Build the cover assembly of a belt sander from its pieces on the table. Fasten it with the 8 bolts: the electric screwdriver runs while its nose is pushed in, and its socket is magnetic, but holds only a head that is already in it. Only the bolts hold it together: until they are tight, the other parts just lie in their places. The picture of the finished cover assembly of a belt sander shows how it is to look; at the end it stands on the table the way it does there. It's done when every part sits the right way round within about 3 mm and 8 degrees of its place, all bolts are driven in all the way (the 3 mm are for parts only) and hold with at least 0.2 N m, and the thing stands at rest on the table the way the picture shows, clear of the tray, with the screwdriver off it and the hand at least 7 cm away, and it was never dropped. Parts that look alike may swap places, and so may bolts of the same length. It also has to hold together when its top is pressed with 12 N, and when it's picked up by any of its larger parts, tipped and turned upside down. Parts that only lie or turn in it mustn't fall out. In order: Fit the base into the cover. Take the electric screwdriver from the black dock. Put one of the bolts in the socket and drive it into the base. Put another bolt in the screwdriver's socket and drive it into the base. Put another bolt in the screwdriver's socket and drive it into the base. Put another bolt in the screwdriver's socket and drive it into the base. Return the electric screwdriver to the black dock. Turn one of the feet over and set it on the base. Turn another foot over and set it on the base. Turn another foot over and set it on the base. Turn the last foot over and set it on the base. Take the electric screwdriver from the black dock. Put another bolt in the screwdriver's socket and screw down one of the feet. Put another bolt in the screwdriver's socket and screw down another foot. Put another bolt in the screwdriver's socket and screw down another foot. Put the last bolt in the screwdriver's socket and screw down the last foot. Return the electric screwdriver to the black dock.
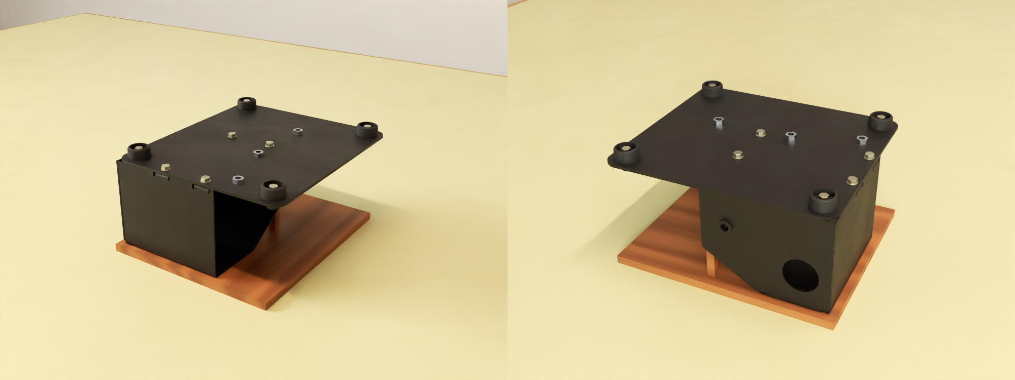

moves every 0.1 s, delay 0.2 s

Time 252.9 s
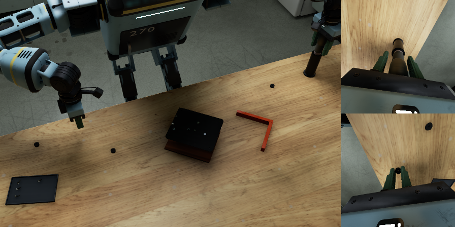C550 R424741440499600499534499406015e353679468 L642726515501600500458500591052e619674589

R517495501501500499500 L500480500
R524493501501500497500 L500471500
R532491501503500492500 L499467500
R539489502505500487500 L499466500
R542488503507500483500 L500466500
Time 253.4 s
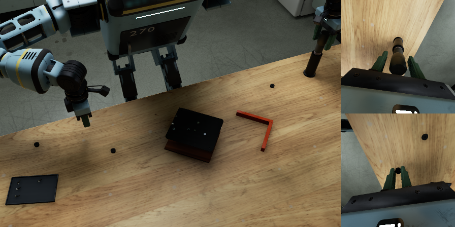C550 R430739440501600500534500406015e357681462 L642719515501600500458500591056e619674588

R542488504507500481500e507501491 L499469500500500500503
R543488504508500480500 L494481496
R543487503508500478500 L486495492500500501492
R543486503508500477500 L474503484499500504500
R543486504509500477500 L464507478498501507494
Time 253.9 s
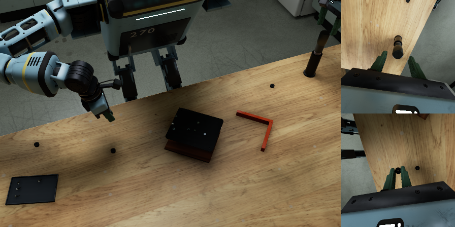C550 R454733441532594512535500406015e362683455 L640701514501600500458500591059e621674584

R543485503509500476500 L457507475496501511500
R543484503509500476500 L453507472494501515500
R542484502509501476500 L452507471493501517500
R542484502509501476500 L451507470492501519495
R541484503509500477500 L451506471492501520500
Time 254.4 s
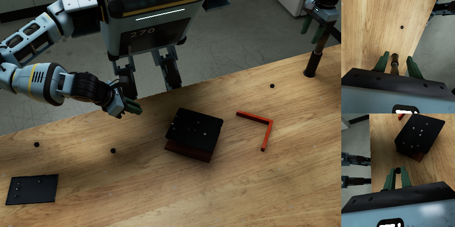C550 R478725443568569525535500406015e367689451 L620704503485599495459499591049e623674579

R541484503509500478500 L450506471492501521500e503498492
R540485503508501479500 L450505470491501521500
R538486504508501479500 L451504470490500521495
R534490506507500481500 L451505471490500522500
R528491507506500483500 L451504470490501522500
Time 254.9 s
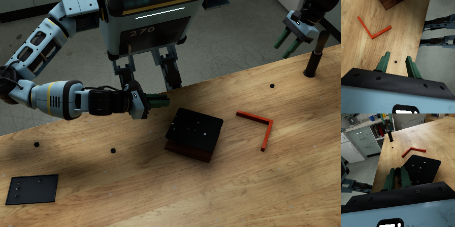C550 R501716444589530533535499406015e378703447 L592707488450585483462497593044e625673573

R520494506505500487500 L451503470490501522500e504504480
R513497504503500492500 L451502471490500522495
R507499503 L452503471490500521500e504508473
R502501502501501499500 L453505471490500520500
L454502470490500520500
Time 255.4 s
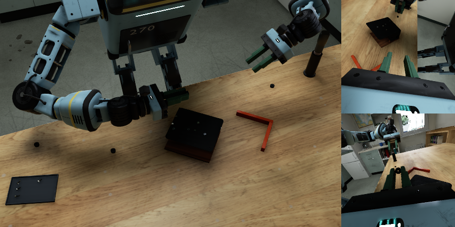C550 R514711447594501535535499406015e390719450 L565709472421554472465497594034e627676563

R499499500500500500500 L454503471491500519495
L454503471492499517500e495529460
L454503472492499516500
R500500500 L456502475493499514500
L461501479495499510495
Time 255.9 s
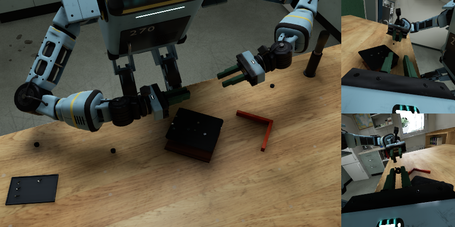C550 R515712447594500535535499406015e390720449 L539710458407518468467498594029e626688543

L469501485497499506500
L478500490
L488501495
hold
hold
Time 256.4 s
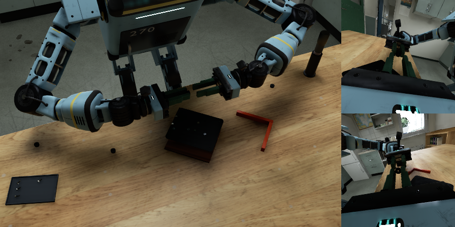C550 R515712447594500535535499406015e390720449 L520711448406500466466500594024e619702527

hold
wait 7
L500500500500500500503
L498500500
L496501499500500500495
L495501499
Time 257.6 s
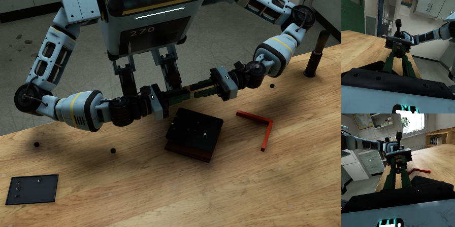C550 R515712447594500535535499406015e390720449 L518711448406500466466500594024e618703526

L495502499e499498495
L495501499
L495500498
L495500498
L495500498
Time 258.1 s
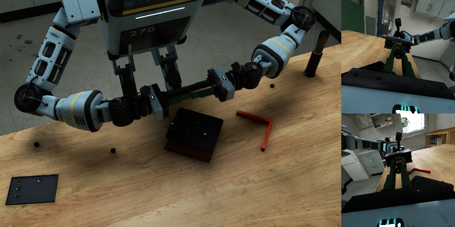C550 R515712447594500535535499406015e390720449 L516712448406500466466500594022e618703524

L496500499
R501500501 L501500501
hold
hold
hold
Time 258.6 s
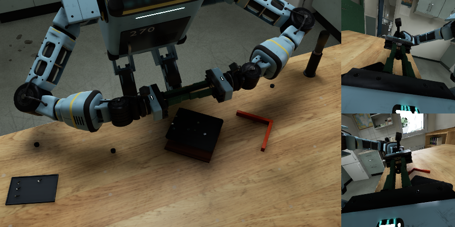C550 R514712447594500534534499406015e389720449 L515712447406500466466500594022e617703523

hold
hold
L500500500500500500487
hold
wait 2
L500500500
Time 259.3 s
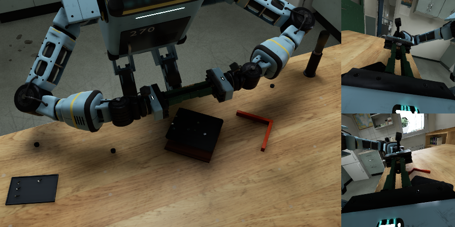C550 R515711447594500535535499406015e390720449 L515712447406500466466500594016e617703524

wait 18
R500500500500500500514
R500500500500500500513
hold
hold
R499500500
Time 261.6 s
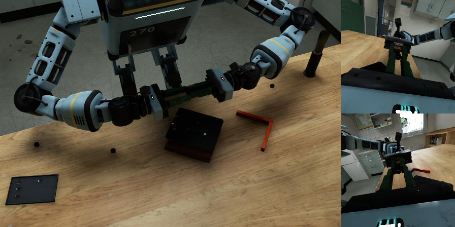C550 R515712447594500534534499406029e390720449 L515712447406500466466500594015e617703524

R494500498
R488500495
R482500493 L502500501
R479500492 L504500502
R484501494 L504501501
R490504496500500501500 L503502499501500499500
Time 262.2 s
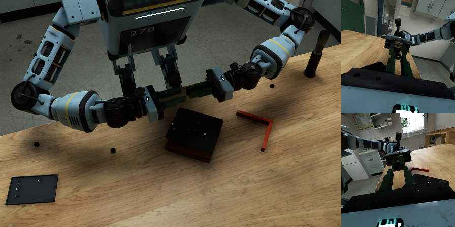C550 R511712446594500534534499406028e386720451 L515712447406500466466500594015e618703524

R490508495498500505500 L504503497504500497500
R487511494496500510500 L504504497507500495500
R483513493494500514500 L505505497512499492500
R479515492493500518500 L506507497515499489500
R475517490493500520500 L508508497517498487500
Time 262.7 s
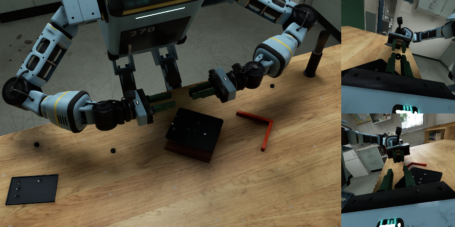C550 R502715442594508534534499406028e380715453 L517713447406506466466496594015e619699523

R473518488492500520500 L509509496518497486500
R473519488492499521500 L510509496519496485500
R472519488491499523500 L512510495520494485500
R471519489491500523500 L514510494520493484500e481435480
R471518489491500523500 L515510494520492483500
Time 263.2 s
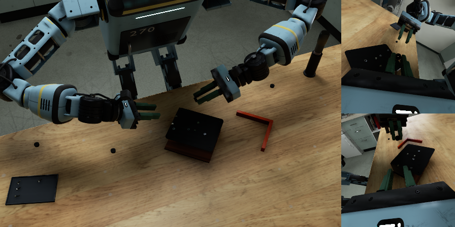C550 R489724437583546530535499406028e372700451 L522718445413539469458476588015e619672516

R470518488491500524500 L516510494520490482500e469442480
R470518488491500524504 L516511495519490482500e468454482
R471517488491500523500 L516510495518489482500e466462482
R471517488491500523497 L515510495517488482500e465468482
R470517488491500522500 L514510496515487482500e465474482
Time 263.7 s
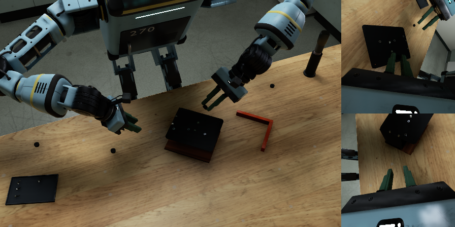C550 R472734430554582520534500406032e371692449 L530723441436573477435464567015e606642506

R471517488492500521500 L514510497514487482500e465479482
R475517490492500520500 L513509498513487482500e466485483
R480518492493500518500e510499492 L511509498511487482500e469491483
R486517494494500515500 L509509499510488483500e473496484
R490514496495500512500 L507508499508489484500e476499484
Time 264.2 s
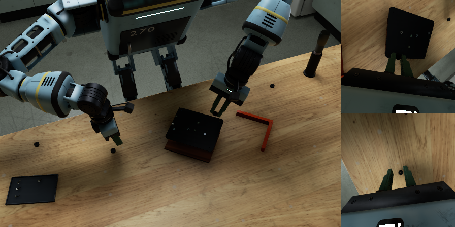C550 R456743424517598505534499406029e374690446 L538729439470595489411476540015e587629497

R496512499 L505507500507490486500e480501486
R499509500499500502500 L504506500505491489500e484502489
L502506501502495494500e493505493
L501505501501499498500
L500504500e506507498
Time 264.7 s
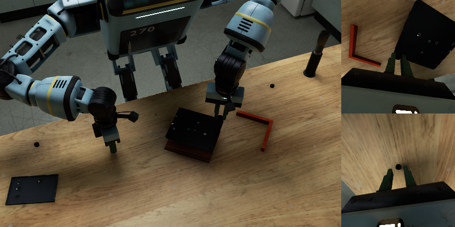C550 R452751423500600499534499406029e378691443 L542733439498600500402499519015e575629489

L500503500
hold
R500501500
hold
hold
